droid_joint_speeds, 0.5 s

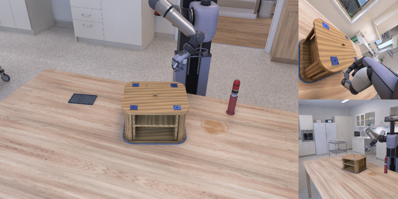R joints 136 41 36 116 78 87 -53, 475 -247 234, -1 -12 -99, 42 -90 11, 0, tips 15 34 90, 16 45 91, 5 36 59, -8 34 52. Torso joints 779. Base. Camera 1715 -548 912, -82 10 -56, 12 99 1

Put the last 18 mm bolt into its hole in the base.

[0.05, 0.26, -0.28, -0.20, -0.36, -0.57, -1.14, 1.00, 0.000, 0.000, 0.000, 0.000, 0.000, 0.000, 0.000, 0.000, 0.000, 0.000, 0.000, 0.000, 0.000, 0.000, 0.000, 0.000]
